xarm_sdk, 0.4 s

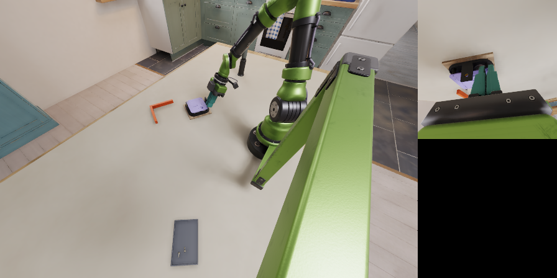R 338 -42 813, 22 36 -91, -83 55 2, 7. Camera 21 439 1297, 33 -49 -81, -83 -56 0
arm.set_servo_cartesian([338.3, -41.7, 813.2, 178.7, 25.0, -123.9])
arm.set_gripper_position(59)

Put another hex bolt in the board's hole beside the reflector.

arm.set_servo_cartesian([338.7, -41.9, 810.4, 178.8, 24.9, -124.0])
arm.set_gripper_position(67)
